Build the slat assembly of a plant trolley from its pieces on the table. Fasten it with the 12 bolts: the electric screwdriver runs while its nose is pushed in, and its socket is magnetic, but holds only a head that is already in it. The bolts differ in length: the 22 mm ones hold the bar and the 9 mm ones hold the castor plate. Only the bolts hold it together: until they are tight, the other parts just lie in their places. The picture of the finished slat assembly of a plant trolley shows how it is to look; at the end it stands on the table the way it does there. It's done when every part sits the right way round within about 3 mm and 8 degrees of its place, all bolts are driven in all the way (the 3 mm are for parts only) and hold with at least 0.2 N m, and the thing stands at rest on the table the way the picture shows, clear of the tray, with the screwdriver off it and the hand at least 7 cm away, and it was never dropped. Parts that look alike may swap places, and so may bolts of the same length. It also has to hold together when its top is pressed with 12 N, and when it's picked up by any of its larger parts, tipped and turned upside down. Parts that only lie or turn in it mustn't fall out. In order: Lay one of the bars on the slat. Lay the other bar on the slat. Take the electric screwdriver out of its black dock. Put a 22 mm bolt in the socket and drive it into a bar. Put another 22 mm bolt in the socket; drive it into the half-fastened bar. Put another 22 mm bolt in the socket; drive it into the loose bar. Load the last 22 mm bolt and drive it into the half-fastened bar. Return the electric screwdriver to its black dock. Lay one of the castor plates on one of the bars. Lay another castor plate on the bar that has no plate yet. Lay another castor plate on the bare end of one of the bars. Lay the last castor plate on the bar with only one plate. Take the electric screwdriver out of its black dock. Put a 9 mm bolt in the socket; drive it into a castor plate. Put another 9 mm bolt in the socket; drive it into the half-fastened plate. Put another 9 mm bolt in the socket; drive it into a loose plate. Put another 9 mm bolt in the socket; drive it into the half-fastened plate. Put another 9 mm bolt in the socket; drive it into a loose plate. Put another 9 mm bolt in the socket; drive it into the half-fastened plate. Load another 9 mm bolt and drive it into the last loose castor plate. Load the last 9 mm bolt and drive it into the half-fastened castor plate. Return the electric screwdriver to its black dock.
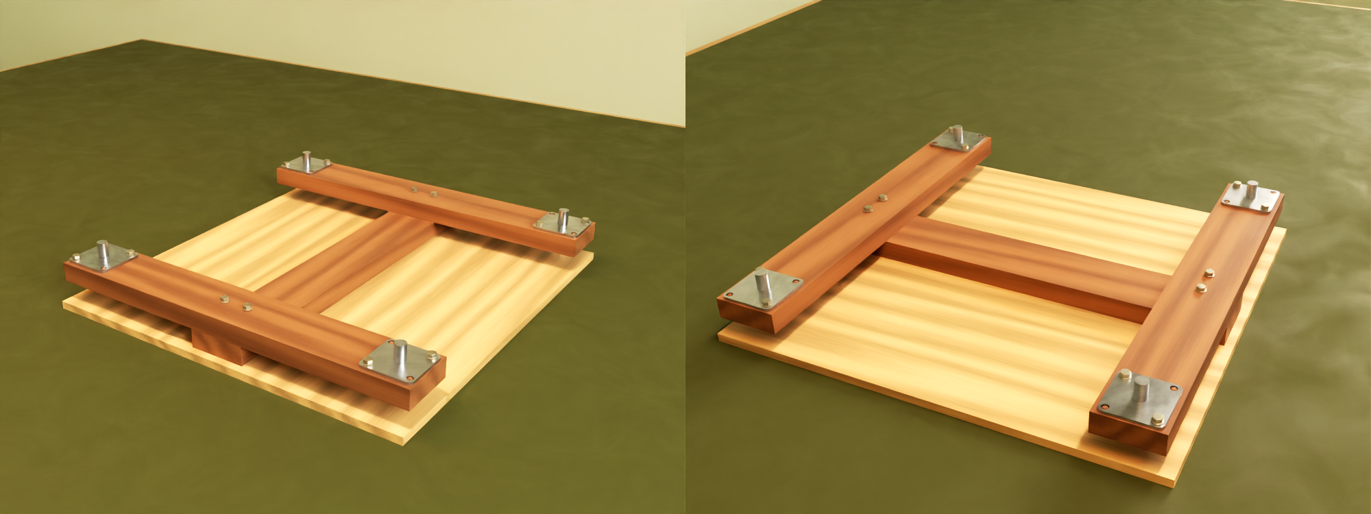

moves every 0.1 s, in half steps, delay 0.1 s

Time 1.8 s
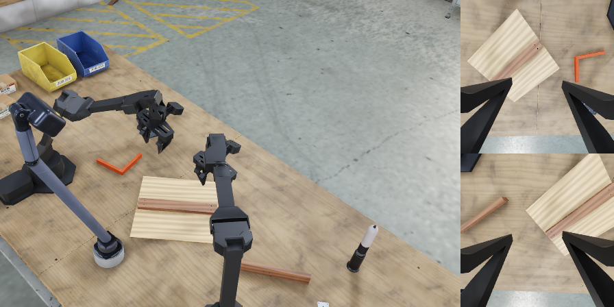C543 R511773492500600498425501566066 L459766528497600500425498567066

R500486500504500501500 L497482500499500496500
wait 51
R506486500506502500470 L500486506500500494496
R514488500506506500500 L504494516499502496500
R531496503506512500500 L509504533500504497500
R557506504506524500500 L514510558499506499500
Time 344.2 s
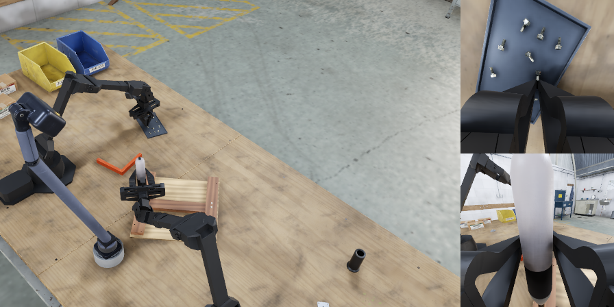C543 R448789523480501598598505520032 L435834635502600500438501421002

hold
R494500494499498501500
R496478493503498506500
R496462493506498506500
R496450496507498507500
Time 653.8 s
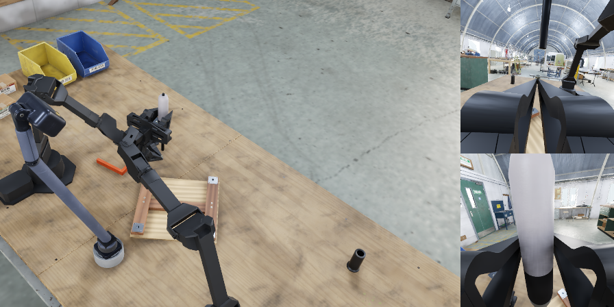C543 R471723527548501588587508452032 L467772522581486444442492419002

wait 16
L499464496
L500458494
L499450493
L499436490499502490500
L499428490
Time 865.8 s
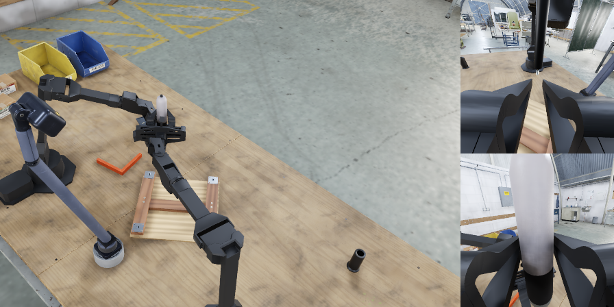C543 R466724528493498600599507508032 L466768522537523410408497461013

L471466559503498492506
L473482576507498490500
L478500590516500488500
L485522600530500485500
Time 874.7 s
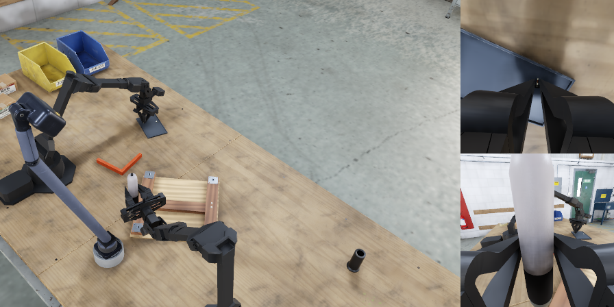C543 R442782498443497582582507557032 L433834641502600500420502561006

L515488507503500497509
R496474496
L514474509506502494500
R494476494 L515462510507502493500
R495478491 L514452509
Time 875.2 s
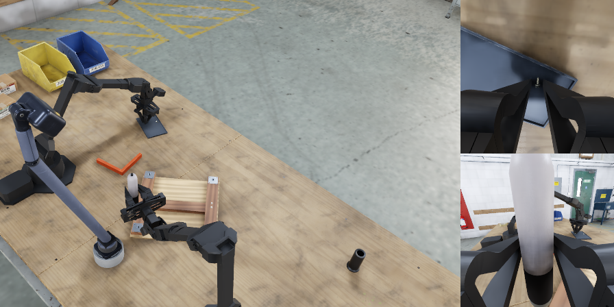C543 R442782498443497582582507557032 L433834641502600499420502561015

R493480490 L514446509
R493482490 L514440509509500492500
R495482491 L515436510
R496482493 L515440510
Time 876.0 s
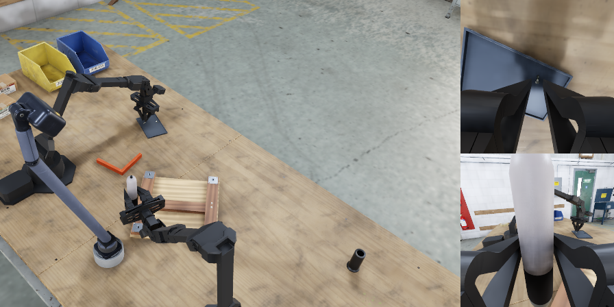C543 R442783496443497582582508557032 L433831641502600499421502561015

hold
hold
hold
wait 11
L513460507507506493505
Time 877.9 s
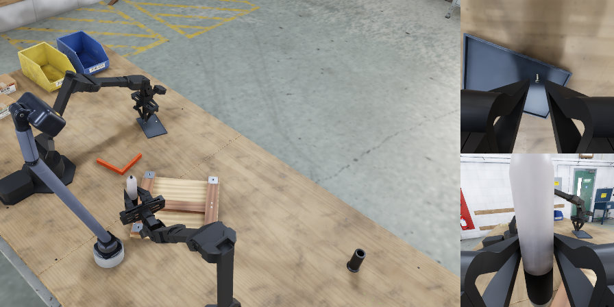C543 R442783496443497582582508557032 L433830641502600500427502569020

L507464502509596495500
L506464503509610495500
R497476497 L506462503510616496500
R497478497 L504462501510618496500
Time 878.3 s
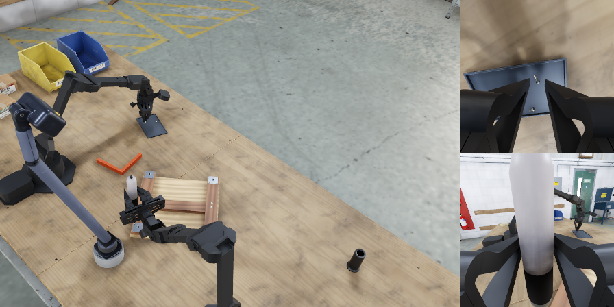C543 R442783496443497582582508557032 L433830641502600499483501599020

R497480497 L506462500510618496500
R499482499 L506464500510620496500
R497482500 L506464500510622496500
R497482500 L506466500510622496500
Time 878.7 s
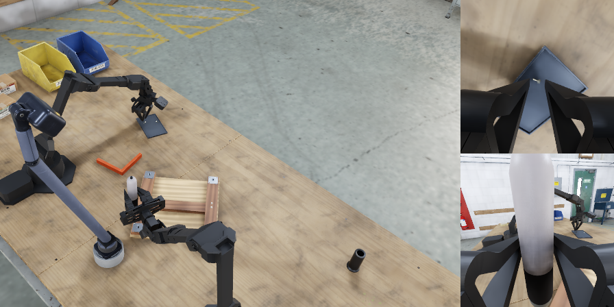C543 R442784496443497582582508557032 L432830640501600500543500590020

R499482499 L507464502510620496500
R499482499 L507466502510620496500
L507466502510620496500
R497482500 L506466500510620496500
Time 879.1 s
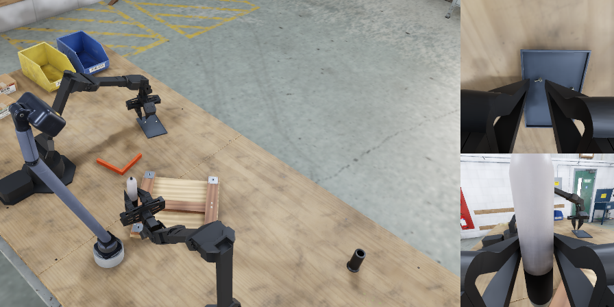C543 R442784496443497582582507557032 L432829640502600500591499541020

R497484500 L506464500509618497500
R497486500 L506464500509612497500
R497488500 L507464499509600497500
R496486499 L508464500509580495500
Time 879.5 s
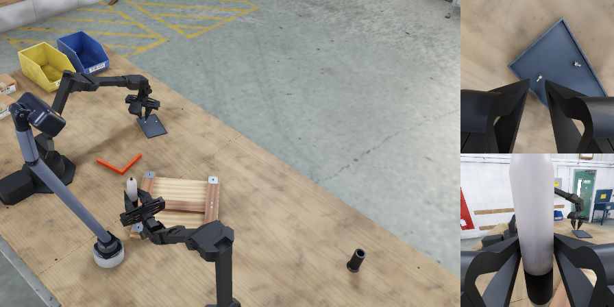C543 R442785496443496582582507557032 L432829640501600500597499475020

L508466500507556496500
R497480497 L507466502506534494500
L507466502506518494500
hold
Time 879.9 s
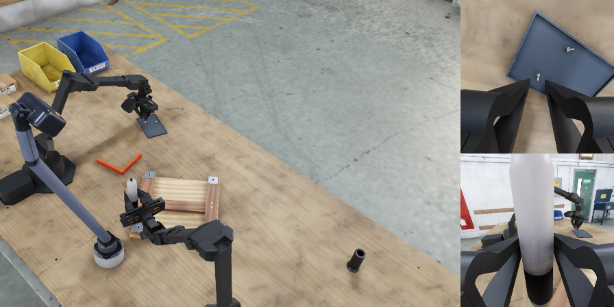C543 R442786496443496582582507557032 L432829640502600500584499446020

hold
L508468503
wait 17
R496474499 L507474502506502494489
R496458501507498507500 L506486500503502497500
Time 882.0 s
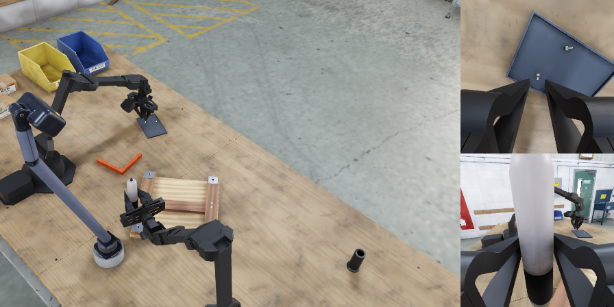C543 R442786496443496582582507557032 L432829639502600500583499445019

R497452503508500509500 L504498496
R497464503507500507500 L504502496501502499500
R499476504504500504500 L504508496
R497488506503500503500 L504512496
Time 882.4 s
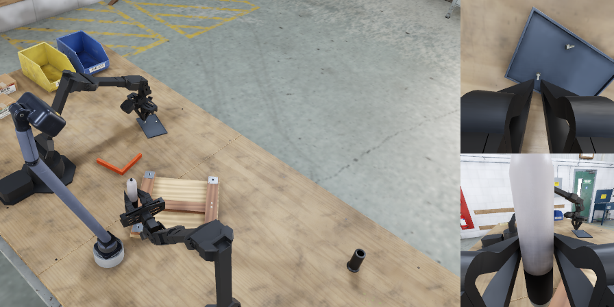C543 R442786496443496582582507557032 L431830639502600500583499445008

R497498506501500501500 L503514497
R499506504500500500500 L506514497
R500510503497500500500 L506512497
R501512501 L504510499
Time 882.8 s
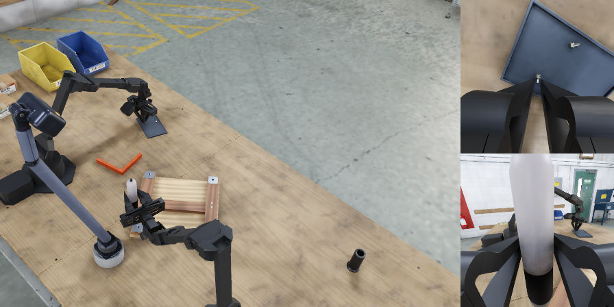C543 R442787496443497582582507557032 L431834639502600500583499445008

R501514501496500499500 L504506499501502499492
R501514499
R501514499 L504502499500502500500
hold
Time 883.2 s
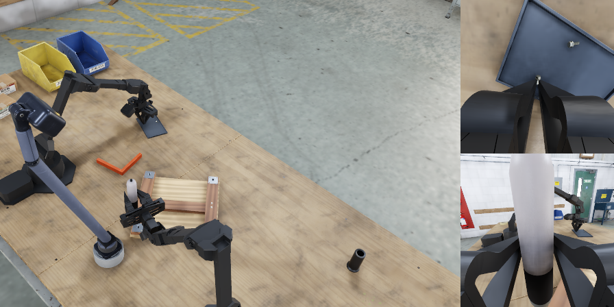C543 R442787496443497582582507557032 L432834638502600500583499444002

R501516499
hold
hold
hold
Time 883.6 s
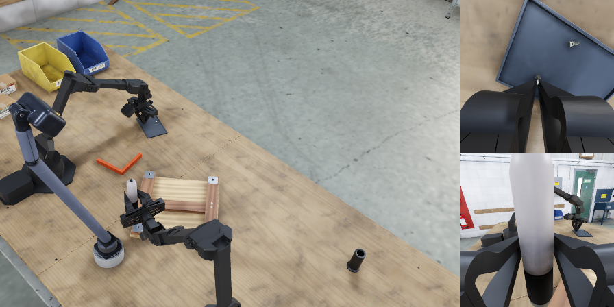C543 R442787496443497582582507557032 L432834638502600500583499444002

R501514499
hold
R501512499
hold
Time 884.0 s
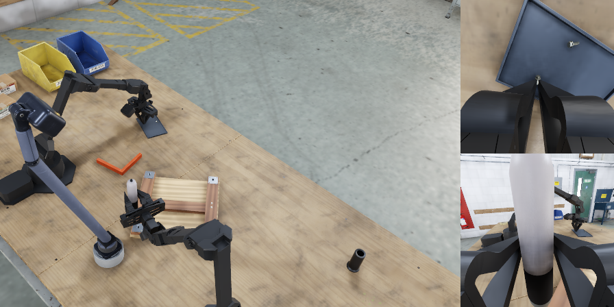C543 R442787496443497582582507557032 L432834638502600500583499444002

R500514500
hold
R501516499
hold
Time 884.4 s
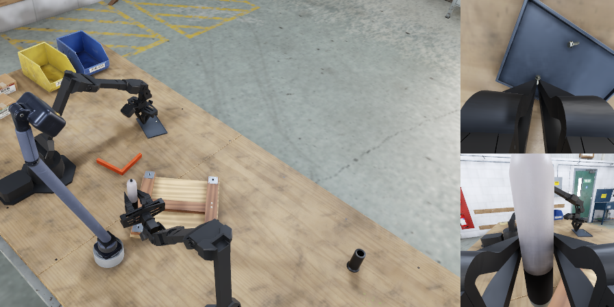C543 R442787496443497582582507557032 L432834638502600500583499444002

hold
hold
hold
hold
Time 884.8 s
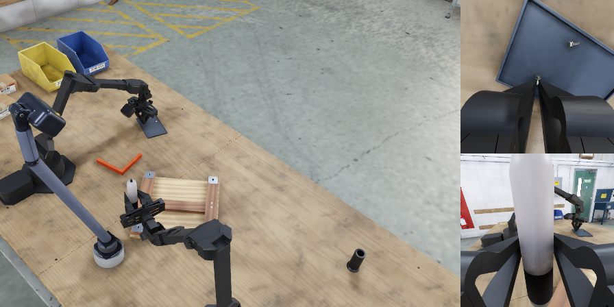C543 R442787496443497582582507557032 L432834638502600500583499444002

hold
R501514499
hold
hold
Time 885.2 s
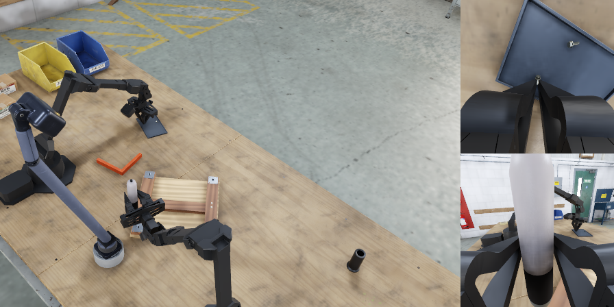C543 R442787496443497582582507557032 L432834638502600500583499444002

R501516499
hold
hold
R501516499
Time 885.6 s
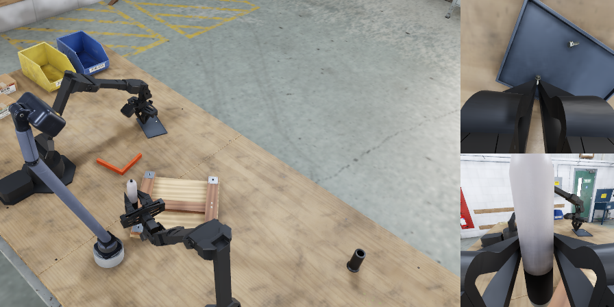C543 R442788496443497582582507557032 L432834638502600500583499444002

hold
hold
hold
hold
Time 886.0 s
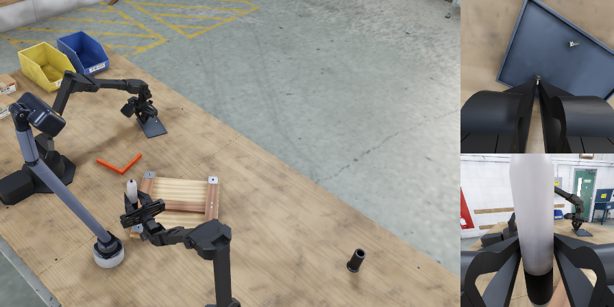C543 R442788496443497582582507557032 L432834638502600500583499444002

R501514499
hold
R501512499
R501514499
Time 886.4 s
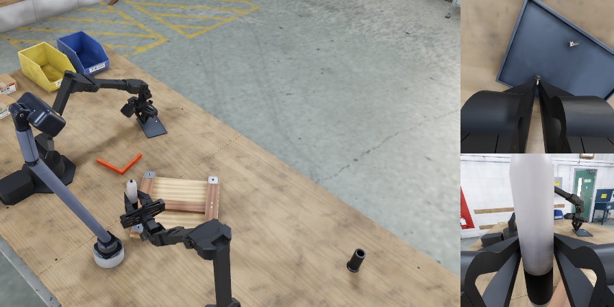C543 R442788496443497582582507557032 L432834638502600500583499444002

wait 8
R501508499499500499500
R500490500500500500500
R500474500503500503500
R499464501506500506500
R497464503
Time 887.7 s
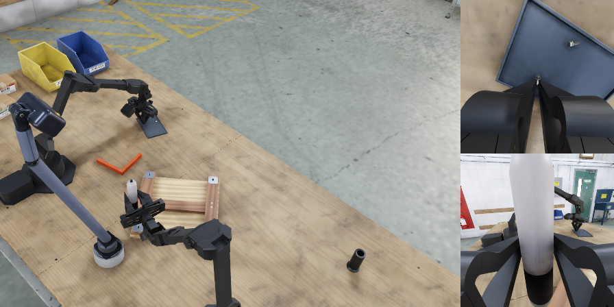C543 R442787496443496582582507557032 L432834638502600500583499444002

R496476504504500504500
R497488503503500503500
R499506499500500500500
R501518496497500497500
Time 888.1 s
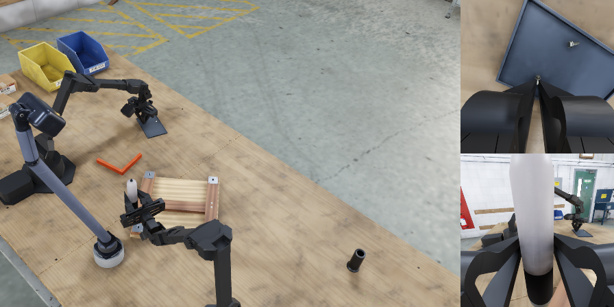C543 R442787496443496582582507557032 L432834638502600500583499444002

R501524496
R500526497496500496500
hold
R501522499
